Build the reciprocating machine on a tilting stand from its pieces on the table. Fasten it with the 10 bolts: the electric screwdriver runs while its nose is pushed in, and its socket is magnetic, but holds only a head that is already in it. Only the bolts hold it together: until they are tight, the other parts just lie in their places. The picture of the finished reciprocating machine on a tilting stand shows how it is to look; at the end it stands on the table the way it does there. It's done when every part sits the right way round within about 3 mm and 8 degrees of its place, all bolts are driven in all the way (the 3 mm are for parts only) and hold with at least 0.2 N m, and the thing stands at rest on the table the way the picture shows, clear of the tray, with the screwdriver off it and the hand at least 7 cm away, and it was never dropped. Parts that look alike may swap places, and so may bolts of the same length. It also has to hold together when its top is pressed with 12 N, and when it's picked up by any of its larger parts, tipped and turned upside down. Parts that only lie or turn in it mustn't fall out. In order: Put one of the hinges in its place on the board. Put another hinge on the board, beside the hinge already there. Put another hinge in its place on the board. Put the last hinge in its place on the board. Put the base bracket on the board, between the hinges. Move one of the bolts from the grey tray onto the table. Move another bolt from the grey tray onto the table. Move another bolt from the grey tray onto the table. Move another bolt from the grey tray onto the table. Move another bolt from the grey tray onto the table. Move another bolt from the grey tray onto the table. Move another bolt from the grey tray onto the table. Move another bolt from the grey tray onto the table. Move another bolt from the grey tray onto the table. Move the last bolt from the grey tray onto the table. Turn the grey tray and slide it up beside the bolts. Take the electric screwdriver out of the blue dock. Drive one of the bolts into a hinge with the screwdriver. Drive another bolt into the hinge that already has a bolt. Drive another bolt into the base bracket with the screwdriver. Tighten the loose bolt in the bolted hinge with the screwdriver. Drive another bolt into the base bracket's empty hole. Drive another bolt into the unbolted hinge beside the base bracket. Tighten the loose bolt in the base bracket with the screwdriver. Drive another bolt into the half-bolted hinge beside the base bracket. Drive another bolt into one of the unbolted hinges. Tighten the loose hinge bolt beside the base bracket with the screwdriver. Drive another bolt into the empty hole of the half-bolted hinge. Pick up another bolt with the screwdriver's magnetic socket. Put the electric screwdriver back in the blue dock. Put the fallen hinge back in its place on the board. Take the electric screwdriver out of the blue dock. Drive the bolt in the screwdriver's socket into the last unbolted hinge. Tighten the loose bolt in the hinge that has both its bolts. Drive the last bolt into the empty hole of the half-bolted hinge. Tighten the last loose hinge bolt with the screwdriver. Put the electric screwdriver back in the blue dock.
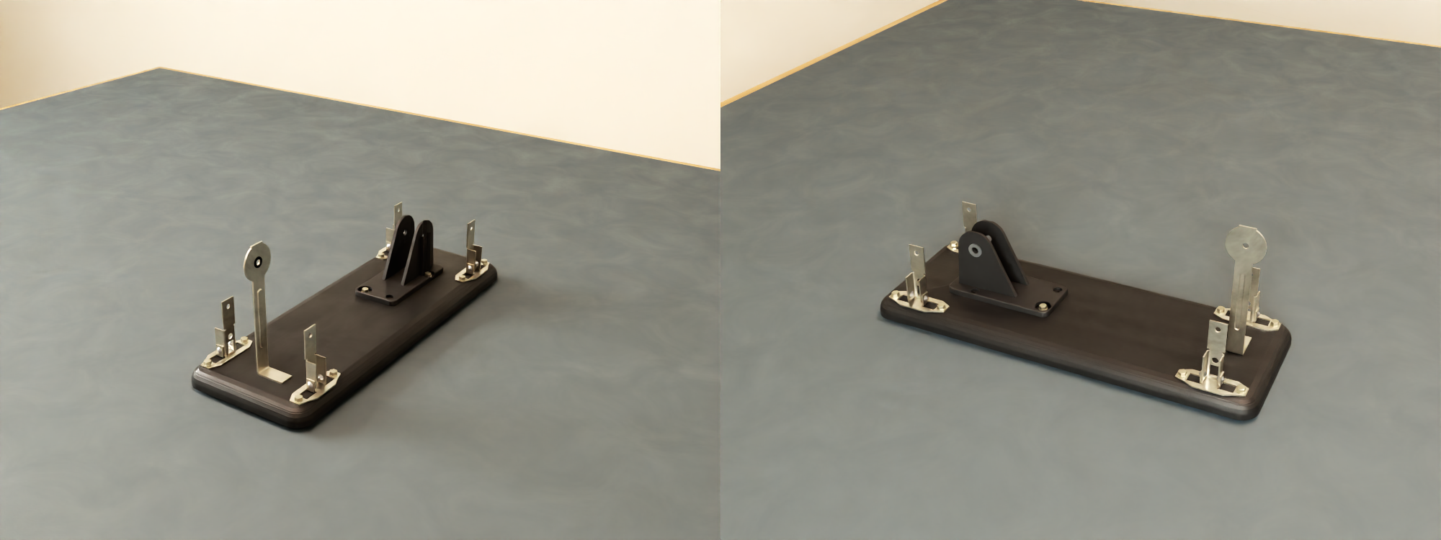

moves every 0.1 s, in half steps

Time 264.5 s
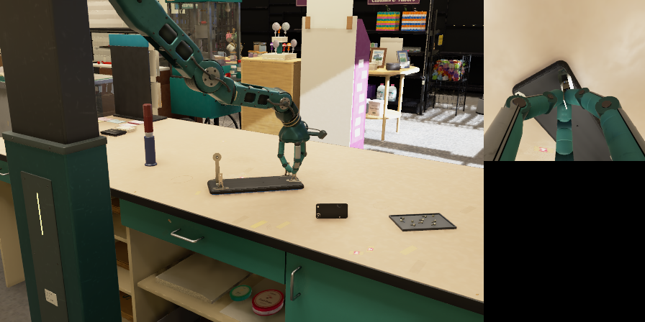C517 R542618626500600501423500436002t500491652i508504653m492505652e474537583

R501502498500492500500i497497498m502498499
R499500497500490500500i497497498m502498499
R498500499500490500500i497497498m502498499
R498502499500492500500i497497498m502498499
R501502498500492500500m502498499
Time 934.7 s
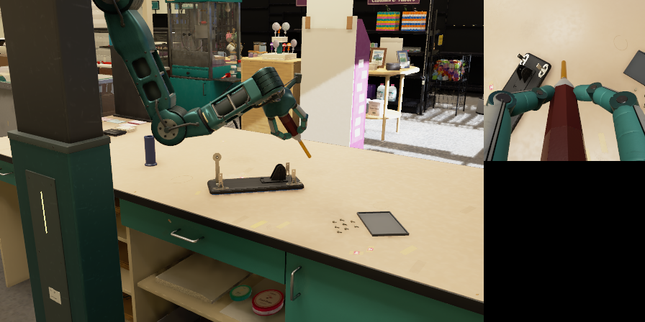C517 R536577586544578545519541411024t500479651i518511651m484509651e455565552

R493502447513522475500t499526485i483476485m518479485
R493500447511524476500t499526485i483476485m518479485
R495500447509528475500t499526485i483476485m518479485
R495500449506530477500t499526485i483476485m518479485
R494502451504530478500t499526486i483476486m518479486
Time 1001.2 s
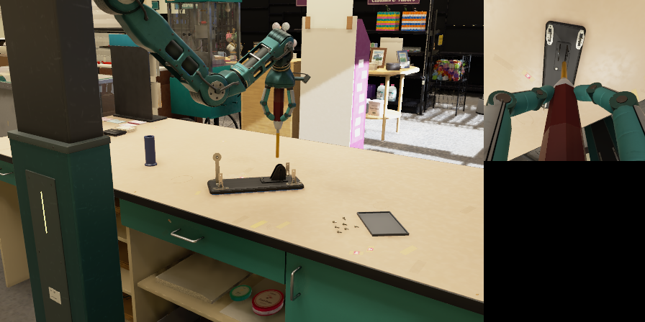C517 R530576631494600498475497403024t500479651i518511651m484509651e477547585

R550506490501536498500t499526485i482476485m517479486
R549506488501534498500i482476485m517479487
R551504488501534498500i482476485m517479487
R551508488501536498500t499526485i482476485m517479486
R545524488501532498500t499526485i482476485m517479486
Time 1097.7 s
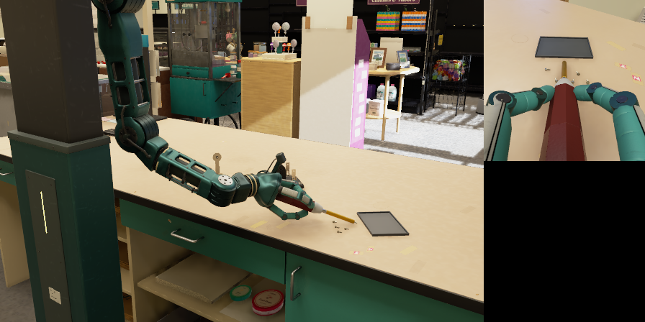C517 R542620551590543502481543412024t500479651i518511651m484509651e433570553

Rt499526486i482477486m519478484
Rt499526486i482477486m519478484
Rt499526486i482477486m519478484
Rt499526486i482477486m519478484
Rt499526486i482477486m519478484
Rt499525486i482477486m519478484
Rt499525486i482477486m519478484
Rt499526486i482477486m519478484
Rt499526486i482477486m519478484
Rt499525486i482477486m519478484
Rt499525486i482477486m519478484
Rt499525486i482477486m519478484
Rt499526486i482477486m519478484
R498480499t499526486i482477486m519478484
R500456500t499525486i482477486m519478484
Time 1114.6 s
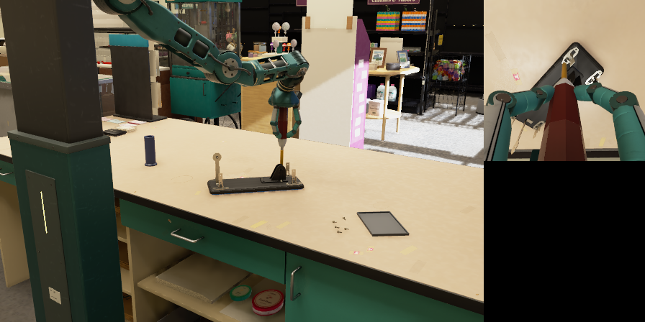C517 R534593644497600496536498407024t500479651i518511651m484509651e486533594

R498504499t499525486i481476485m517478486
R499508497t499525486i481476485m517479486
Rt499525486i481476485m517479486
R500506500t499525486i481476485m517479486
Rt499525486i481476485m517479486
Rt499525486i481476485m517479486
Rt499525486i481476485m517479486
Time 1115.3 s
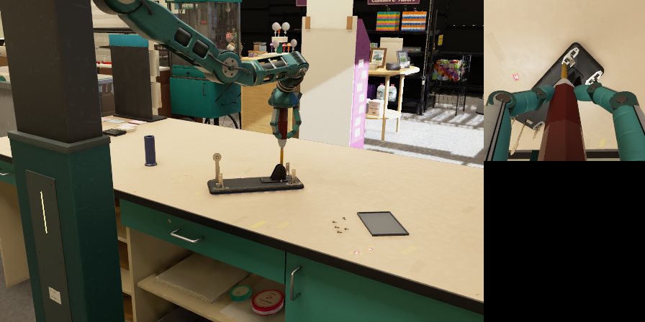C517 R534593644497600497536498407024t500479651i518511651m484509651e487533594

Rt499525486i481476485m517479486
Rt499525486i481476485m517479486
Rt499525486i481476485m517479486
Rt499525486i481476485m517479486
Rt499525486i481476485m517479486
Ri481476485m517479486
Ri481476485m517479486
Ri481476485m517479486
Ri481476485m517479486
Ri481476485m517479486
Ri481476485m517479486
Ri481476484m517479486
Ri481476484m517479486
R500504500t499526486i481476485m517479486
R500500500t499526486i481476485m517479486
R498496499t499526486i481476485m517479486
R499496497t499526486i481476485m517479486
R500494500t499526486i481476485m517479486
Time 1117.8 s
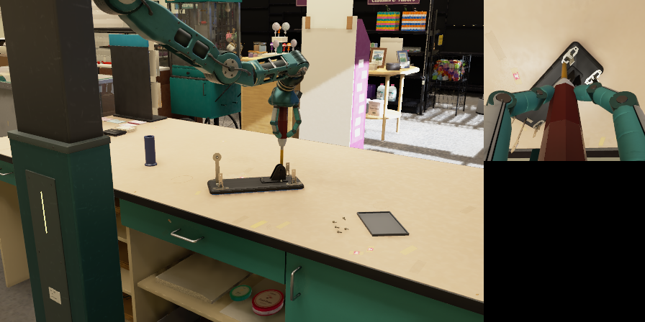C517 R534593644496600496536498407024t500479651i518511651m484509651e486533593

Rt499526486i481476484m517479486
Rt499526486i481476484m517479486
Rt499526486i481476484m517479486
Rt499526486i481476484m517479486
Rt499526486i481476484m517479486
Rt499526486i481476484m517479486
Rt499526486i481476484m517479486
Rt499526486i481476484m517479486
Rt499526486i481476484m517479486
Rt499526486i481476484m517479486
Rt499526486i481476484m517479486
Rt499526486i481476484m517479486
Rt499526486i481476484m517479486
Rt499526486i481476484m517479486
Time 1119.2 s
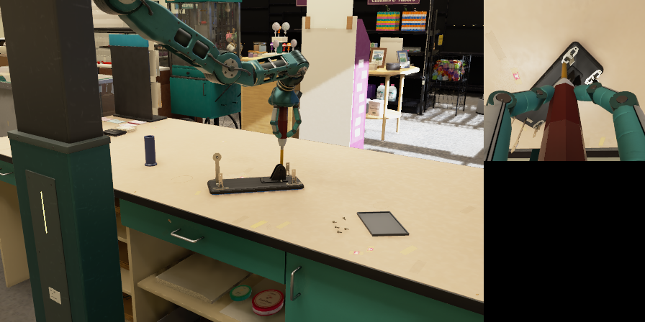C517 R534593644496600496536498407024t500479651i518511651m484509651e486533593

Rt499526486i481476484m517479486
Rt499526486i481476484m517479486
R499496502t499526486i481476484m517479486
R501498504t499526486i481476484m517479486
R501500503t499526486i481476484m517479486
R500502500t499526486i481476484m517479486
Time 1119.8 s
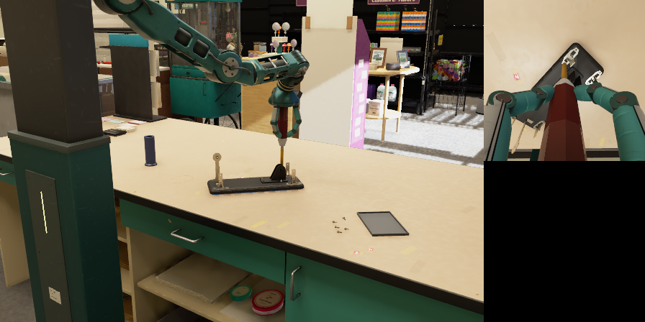C517 R534593644497600496536498407024t500479651i518511651m484509651e487532594

R498502499t499526486i481476484m517479486
R498504499t499526486i481476484m517479486
R498506499t499526486i481476484m517479486
Rt499526486i481476485m517479487
R500508500t499526486i481476485m517479487
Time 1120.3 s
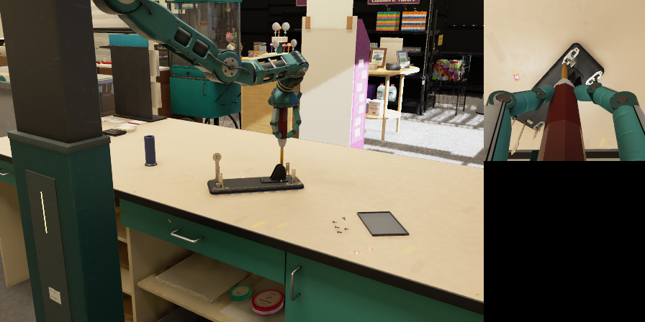C517 R534593644497600497536498407024t500479651i518511651m484509651e487532594

Rt499526486i481476485m517479487
Rt499526486i481476485m517479487
Rt499526486i481476485m517479487
Rt499526486i481476485m517479487
Rt499526486i481476485m517479487
Rt499526486i481476485m517479487
Rt499526486i481476485m517479487
Rt499526486i481476485m517479487
Rt499526486i481476485m517479487
Rt499526486i481476485m517479487
Rt499526486i481476485m517479487
Rt499526486i481476485m517479487
Rt499526486i481476485m517479487
R499506497t499526486i481476485m517479487
Rt499526486i481476485m517479487
Rt499526486i481476485m517479487
Rt499526486i481476485m517479487
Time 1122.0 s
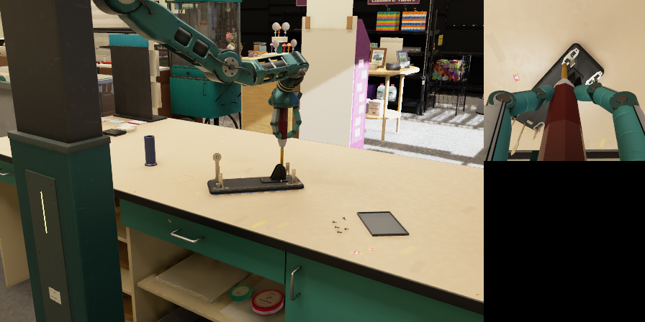C517 R534593644497600497536498407024t500479651i518511651m484509651e487532594

R498502499t499526486i481476485m517479487
R498498499t499526486i481476485m517479487
R498496499t499526486i481476485m517479487
R500494500t499526486i481476485m517479487
Rt499526486i481476485m517479486
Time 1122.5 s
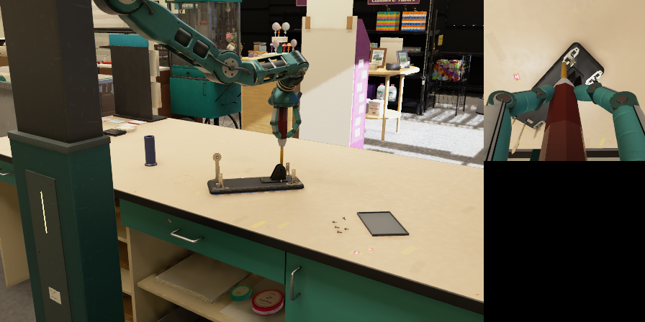C517 R534593644496600496536498407024t500479651i518511651m484509651e486533594

Rt499526486i481476485m517479486
R498498499t499526486i481476485m517479486
R498500499t499526486i481476484m517479486
R500502500t499526486i481476484m517479486
R500502500t499526486i481476485m517479486
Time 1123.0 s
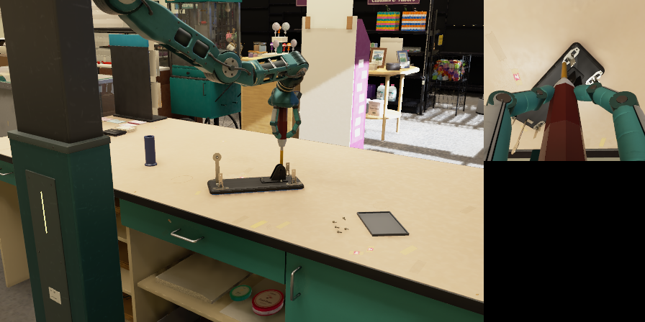C517 R534593644496600496536498407024t500479651i518511651m484509651e486533594

R500502500t499526486i481476485m517479486
R500504500t499526486i481476485m517479486
R500502500t499526486i481476485m517479486
Rt499526486i481476485m517479486
Rt499526486i481476484m517479486
Rt499526486i481476484m517479486
Rt499526486i481476485m517479486
Rt499526486i481476485m517479486
Rt499526486i481476485m517479486
Rt499526486i481476484m517479486
Rt499526486i481476484m517479486
Rt499526486i481476485m517479486
Rt499526486i481476485m517479486
R501498503t499526486i481476485m517479486
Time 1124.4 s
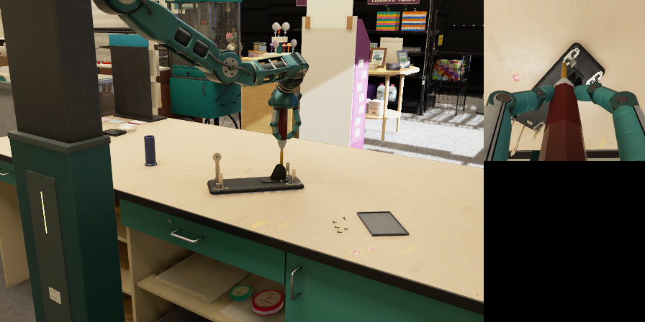C517 R534594644496600496536498407024t500479651i518511651m484509651e487532594

Rt499526486i481476485m517479486
Rt499526486i481476484m517479486
Rt499526486i481476484m517479486
R500502500i481476484m517479486
R500504500i481476484m517479486
R500506500t499526486i481476485m517479487
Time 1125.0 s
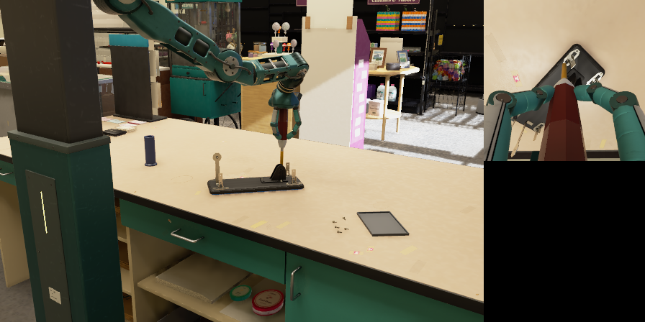C517 R534594645497600497536498407024t500479651i518511651m484509651e487532594

R500508500t499526486i481476485m517479487
Rt499526486i481476485m517479487
Rt499526486i481476485m517479487
Rt499526486i481476485m517479487
Rt499526486i481476485m517479487
Rt499526486i481476485m517479487
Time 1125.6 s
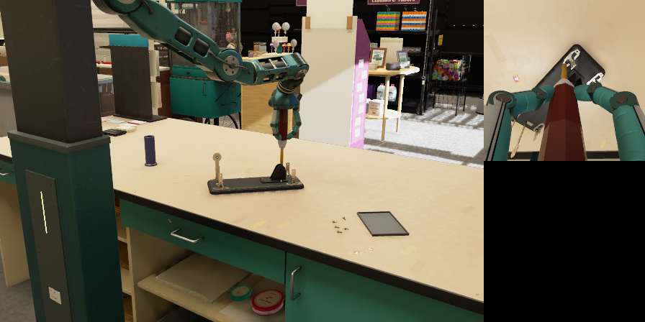C517 R534595645497600497536498407024t500479651i518511651m484509651e487531594

Rt499526486i481476485m517479487
Rt499526486i481476485m517479487
Rt499526486i481476485m517479487
Rt499526486i481476485m517479487
Rt499526486i481476485m517479487
R501506498t499526486i481476485m517479487
R501508498t499526486i481476485m517479487
Rt499526486i481476485m517479487
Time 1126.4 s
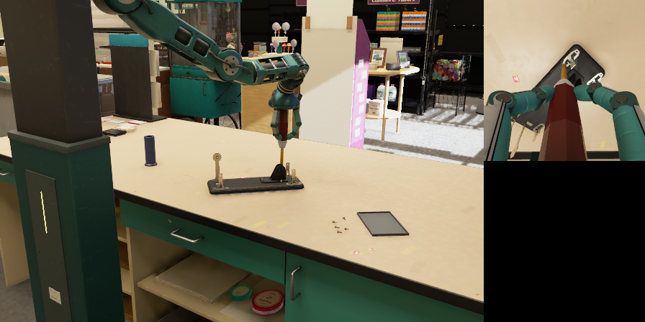C517 R534595645497600497536498407024t500479651i518511651m484509651e487531594

R500510500t499526486i481476485m517479487
Rt499526486i481476485m517479487
Rt499526486i481476485m517479487
Rt499526486i481476485m517479487
R499508497t499526486i481476485m517479487
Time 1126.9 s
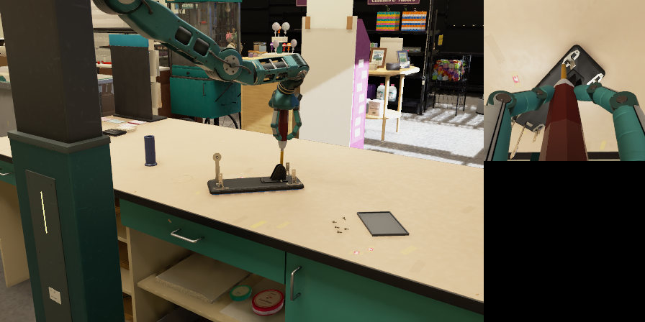C517 R534595645497600497536498407024t500479651i518511651m484509651e487531594

Rt499526486i481476485m517479487
Rt499526486i481476485m517479487
Rt499526486i481476485m517479487
Rt499526486i481476485m517479487
R500508500t499526486i481476485m517479487
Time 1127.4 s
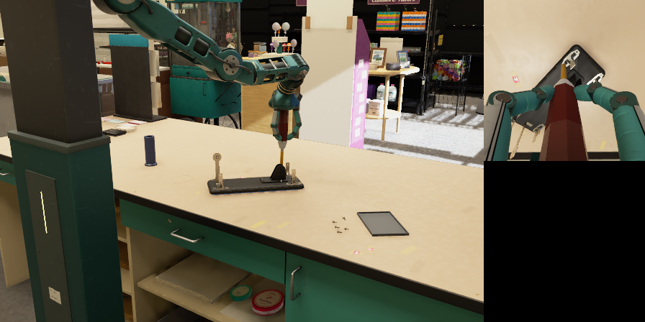C517 R534595645497600497536498407024t500479651i518511651m484509651e487531594

Ri481476485m517479487
Ri481476485m517479487
R498508499i481476485m517479487
Ri481476485m517479487
Ri481476485m517479487
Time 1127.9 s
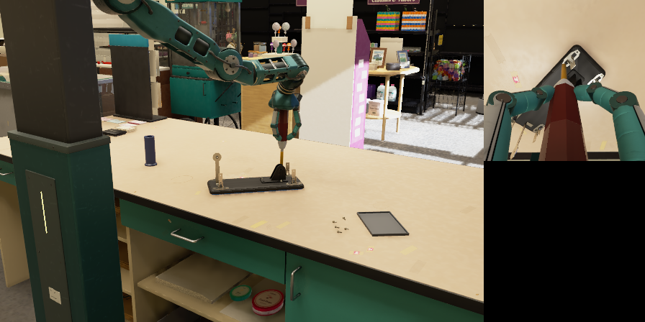C517 R534595645497600497536498407024t500479651i518511651m484509651e487531594

R498506499i481476485m517479487
R498504499i481476485m517479487
R499502497i481476485m517479487
R501500498i481476485m516479487
Ri481476485m516479487
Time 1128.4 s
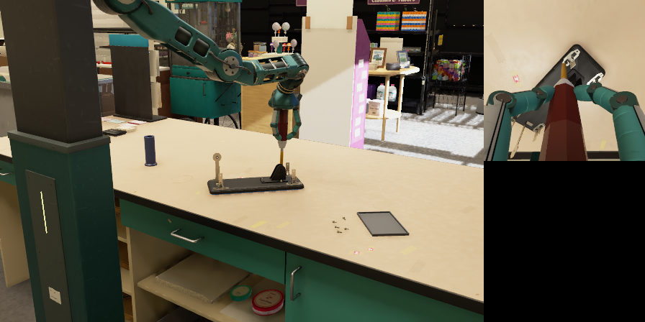C517 R534595645497600497536498407024t500479651i518511651m484509651e487531594

R500502500i481476485m517479487
Ri481476485m517479487
Ri481476485m517479487
Ri481476485m517479487
Ri481476485m517479487
Ri481476485m517479487
Ri481476485m517479487
Ri481476485m517479487
Ri481476485m517479487
Ri481476485m517479487
Ri481476485m517479487
Ri481476485m517479487
Ri481476485m517479487
Ri481476485m517479487
Ri481476485m517479487
Ri481476485m517479487
Ri481476485m517479487
Ri481476485m517479487
Ri481476485m516479487
Ri481476485m516479487
Ri481476485m517479487
Ri481476485m517479487
Ri481476485m517479487
Ri481476485m516479487
Ri481476485m516479487
Ri481476485m516479487
Ri481476485m517479487
Ri481476485m516479487
Ri481476485m516479487
Ri481476485m516479487
Ri481476485m516479487
Ri481476485m516479487
R500498500i481476485m516479487
R500494500i481476485m516479487
R500494500i481476484m517479486
R500492500i481476484m517479486
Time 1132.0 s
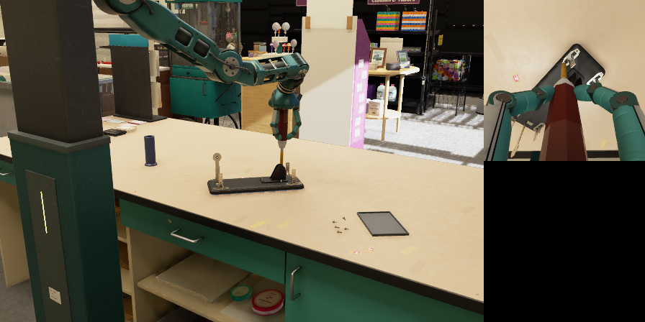C517 R534595645496600496536498407024t500479651i518511651m484509651e487532594

Ri481476484m516479486
Ri481476484m516479486
R500496500i481476484m516479486
R500502500i481476484m516479486
R500506500i481476484m516479486
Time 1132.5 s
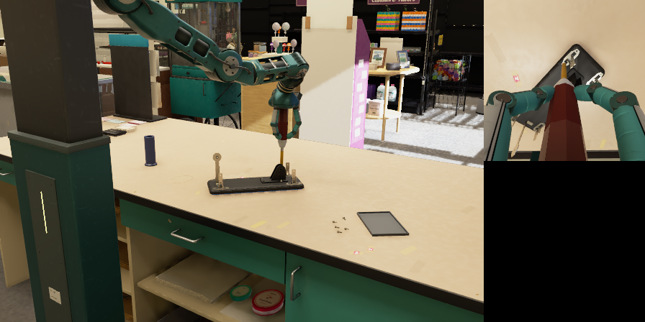C517 R534594645497600497536498407024t500479651i518511651m484509651e487532594

R498508499i481476485m516479487
R498510499i481476484m516479487
Ri481476484m516479487
R501510498i481476484m516479487
R499512497i481476484m516479487
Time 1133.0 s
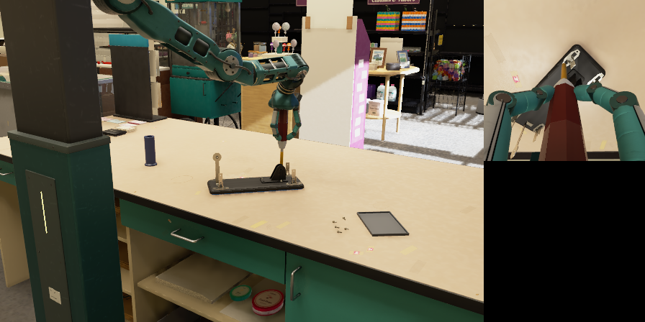C517 R534595645497600497536498407024t500479651i518511651m484509651e487531594

Ri481476484m516479487
Ri481476484m516479487
R499506497i481476484m516479487
Ri481476484m516479487
R501506498i481476484m516479487
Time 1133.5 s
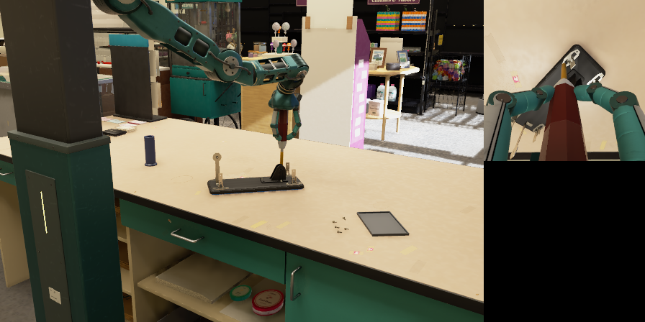C517 R534595645497600497536498407024t500479651i518511651m484509651e487532594

Ri481476484m516479487
R503506499i481476484m516479487
R502506501i481476484m516479487
R499506502i481476484m516479487
Ri481476484m516479487
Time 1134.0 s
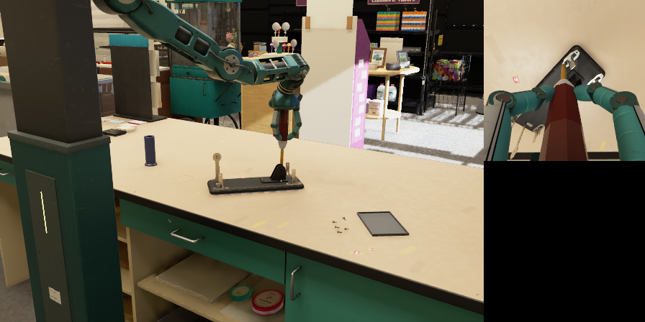C517 R534595645497600497536498407024t500479651i518511651m484509651e487531594

R496506501i481476484m516479487
R496506499i481476484m516479487
Ri481476484m516479487
R499508496i481476484m516479487
Ri481476484m516479487
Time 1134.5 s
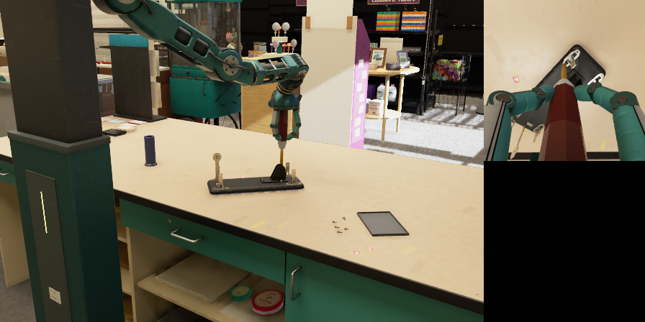C517 R534595645497600497536498407024t500479651i518511651m484509651e487531594

R501506498i481476484m516479487
R500504500i481476484m516479487
R500502500i481476484m516479487
R499502497i481476484m516479487
R499500497i481476484m516479487
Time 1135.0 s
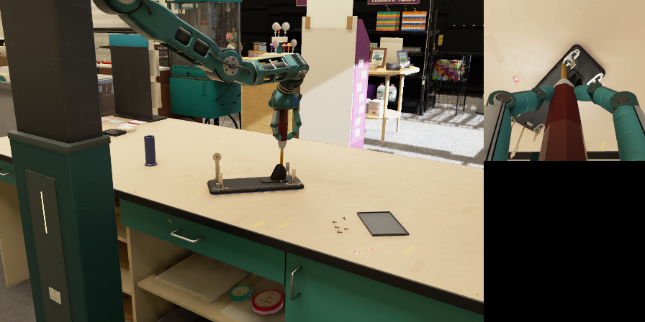C517 R534595645497600497536498407024t500479651i518511651m484509651e487531594

Ri481476484m516479487
Rt499526485i481476484m516479487
Ri481476484m516479487
Ri481476484m516479487
Ri481476484m516479487
Ri481476484m516479487
Ri481476484m516479487
Ri481476484m516479487
Ri481476484m516479487
Ri481476484m516479487
Ri481476484m516479487
Ri481476484m516479487
Ri481476484m516479487
Ri481476484m516479487
Ri481476484m516479487
Ri481476484m516479487
Ri481476484m516479487
Ri481476484m516479487
Ri481476484m516479487
Ri481476484m516479487
Ri481476484m516479487
Ri481476484m516479487
Ri481476484m516479487
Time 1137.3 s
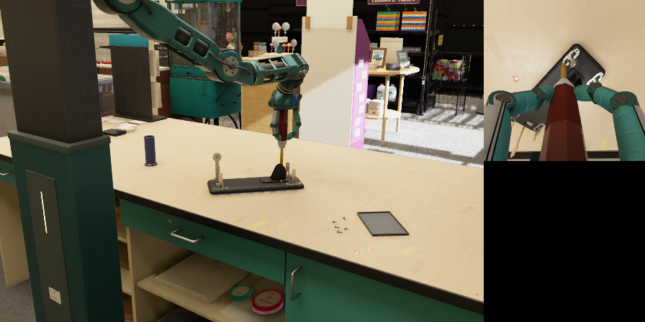C517 R534595645497600497536498407024t500479651i518511651m484509651e487532594

Ri481476484m516479487
Ri481476484m516479487
Ri481476484m516479487
Ri481476484m516479487
Ri481476484m516479487
Ri481476484m516479487
Ri481476484m516479487
Ri481476484m516479487
Ri481476484m516479487
Ri481476484m516479487
Ri481476484m516479487
Ri481476484m516479487
Ri481476484m516479487
Ri481476484m516479487
Ri481476484m516479487
Ri481476484m516479487
Ri481476484m516479487
Ri481476484m516479487
Ri481476484m516479487
Ri481476484m516479487
Ri481476484m516479487
Ri481476484m516479487
Ri481476484m516479487
Ri481476484m516479487
Ri481476484m516479487
Ri481476484m516479487
Ri481476484m516479487
Ri481476484m516479487
Ri481476484m516479487
Ri481476484m516479487
Ri481476484m516479487
Ri481476484m516479487
Ri481476484m516479487
Ri481476484m516479487
Ri481476484m516479487
Ri481476484m516479487
Ri481476484m516479487
Ri481476484m516479487
Ri481476484m516479487
Ri481476484m516479487
Ri481476484m516479487
Ri481476484m516479487
Ri481476484m516479487
Ri481476484m516479487
Ri481476484m516479487
Ri481476484m516479487
R500496500i481476484m516479487
R500480500i481476484m516479487
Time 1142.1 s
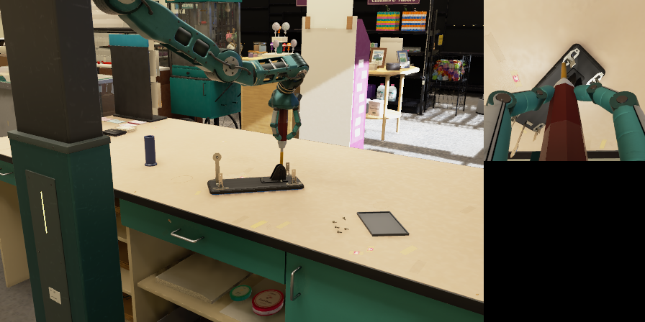C517 R534595644496600496536498407024t500479651i518511651m484509651e487532594

R502464501i481476484m516479487
R502456501i481476484m516479487
R498466499i481476484m516479487
R498480499i481476484m516479487
Ri481476484m516479487
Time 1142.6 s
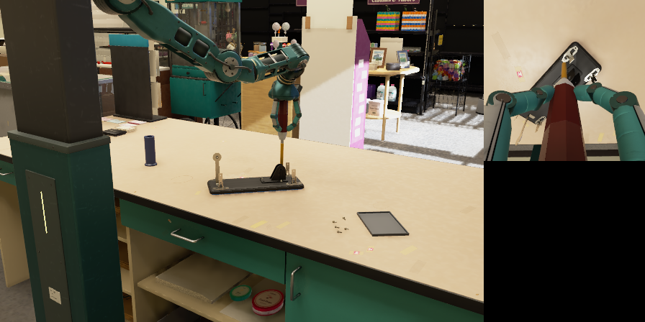C517 R534587644497600496536498407024t500479651i518511651m484509651e487532594

Ri481476484m516479487
Ri481476484m516479487
Ri481476484m516479487
Ri481476484m516479487
Ri481476484m516479487
Ri481476484m516479487
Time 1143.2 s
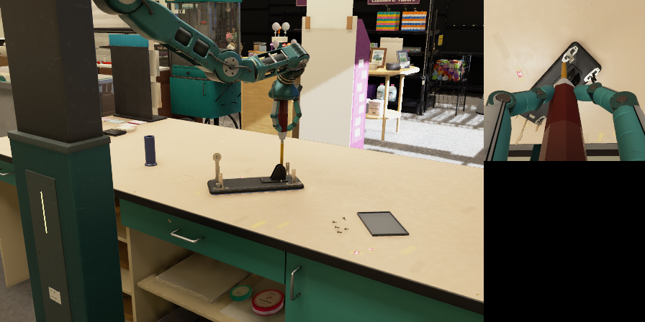C517 R534587645496600496536498407024t500479651i518511651m484509651e487532594

Ri481476484m516479487
Ri481476484m516479487
Ri481476484m516479487
Ri481476484m516479487
Ri481476484m516479487
Ri481476484m516479487
Ri481476484m516479487
Ri481476484m516479487
Ri481476484m516479487
Ri481476484m516479487
Ri481476484m516479487
Ri481476484m516479487
Ri481476484m516479487
Ri481476484m516479487
Ri481476484m516479487
Ri481476484m516479487
Ri481476484m516479487
Ri481476484m516479487
Ri481476484m516479487
Ri481476484m516479487
Ri481476484m516479487
Ri481476484m516479487
Ri481476484m516479487
Ri481476484m516479487
Ri481476484m516479487
Ri481476484m516479487
Ri481476484m516479487
Ri481476484m516479487
Ri481476484m516479487
Ri481476484m516479487
Ri481476484m516479487
Ri481476484m516479487
Ri481476484m516479487
Ri481476484m516479487
Ri481476484m516479487
Ri481476484m516479487
Ri481476484m516479487
Ri481476484m516479487
R494492498500502500500i481476484m516479487
R481480493500508500500i481476484m516479487
R464470487500516500500i481476484m516479487
R442468479501524498500i481476484m516479487
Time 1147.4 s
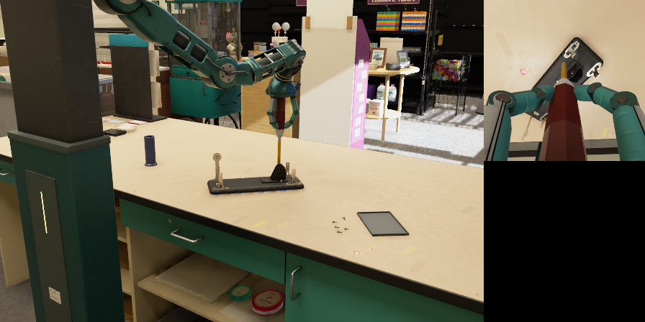C517 R530584643496600497531498405024t500479651i518511651m484509651e483537592

R425476471501530498500i481476484m516479487
R421492470501532498500i481476484m516479487
R431510473501530498500i481476485m516479487
R457532485500518500500i481476485m516479487
R485544495i481476485m516479487
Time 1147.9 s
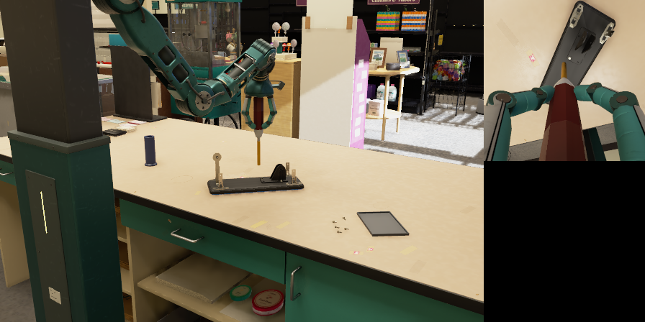C517 R513584637498600498506499400024t500479651i518511651m484509651e467554584

R500532500i481476484m516479487
Ri481476484m516479487
R500498500i481476484m516479487
Ri481476484m516479487
Ri481476484m516479487
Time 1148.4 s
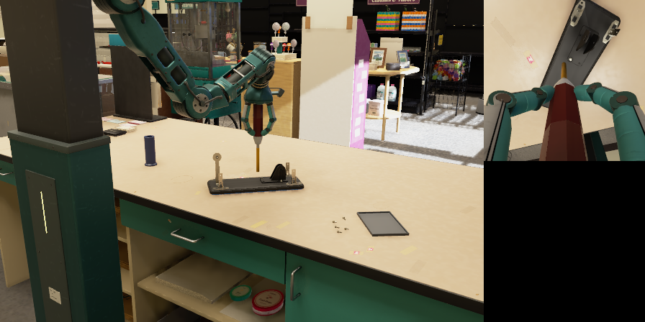C517 R513589637497600498506498400024t500479651i518511651m484509651e466555584

Ri481476484m516479487
Ri481476484m516479487
Ri481476484m516479487
Ri481476484m516479487
Ri481476484m516479487
Ri481476484m516479487
Ri481476484m516479487
Ri481476484m516479487
Ri481476484m516479487
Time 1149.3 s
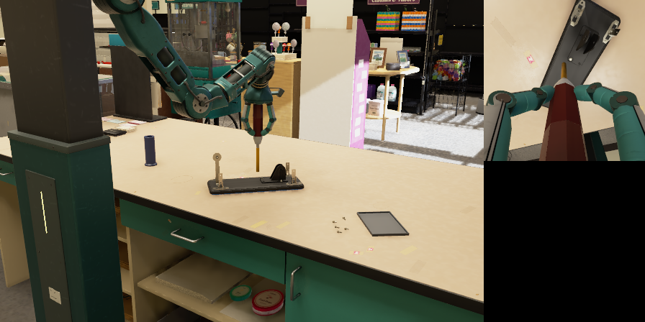C517 R513589637497600498506498400024t500479651i518511651m484509651e466555584

Ri481476484m516479487
Ri481476484m516479487
Ri481476484m516479487
Ri481476484m516479487
Ri481476484m516479487
Ri481476484m516479487
Ri481476484m516479487
Ri481476484m516479487
Ri481476484m516479487
Ri481476484m516479487
Ri481476484m516479487
Ri481476484m516479487
Ri481476484m516479487
Ri481476484m516479487
Ri481476484m516479487
Ri481476484m516479487
Ri481476484m516479487
Ri481476484m516479487
Ri481476484m516479487
Ri481476484m516479487
Ri481476484m516479487
Ri481476484m516479487
Ri481476484m516479487
Ri481476484m516479487
Ri481476484m516479487
Ri481476484m516479487
Ri481476484m516479487
Ri481476484m516479487
Ri481476484m516479487
Ri481476484m516479487
Ri481476484m516479487
Ri481476484m516479487
Ri481476484m516479487
Ri481476484m516479487
Ri481476484m516479487
Ri481476484m516479487
Ri481476484m516479487
Ri481476484m516479487
Ri481476484m516479487
Ri481476484m516479487
Ri481476484m516479487
Ri481476484m516479487
Ri481476484m516479487
Ri481476484m516479487
Ri481476484m516479487
Ri481476484m516479487
Ri481476484m516479487
Ri481476484m516479487
Ri481476484m516479487
Ri481476484m516479487
R509502493i481476484m516479487
R521508484i481476484m516479487
R521514484i481476484m516479487
R512516489i481476484m516479487
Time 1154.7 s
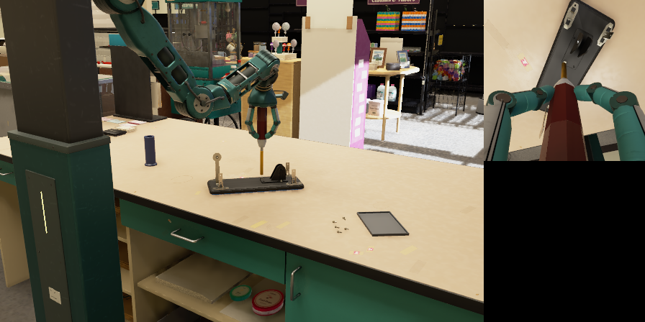C517 R516591634497600498506498400024t500479651i518511651m484509651e467555583

R504512495i481476484m516479487
Ri481476484m516479487
Ri481476484m516479487
Ri481476484m516479487
Ri481476484m516479487
Ri481476484m516479487
Ri481476484m516479487
